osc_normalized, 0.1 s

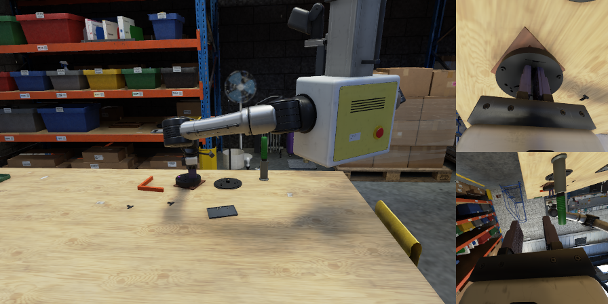R 433 -170 166, 38 82 -43, -91 42 0, 38. L 549 378 47, -1 0 -100, -94 34 1, 8. Base. Camera -702 802 583, 85 -42 -31, -45 -89 -3

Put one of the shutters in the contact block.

[0.000, 0.000, 0.000, 0.000, 0.000, 0.000, 0.20, 0.000, 0.000, 0.000, -0.001, -0.001, -0.008, 0.67, 0.000, 0.000, 0.000]
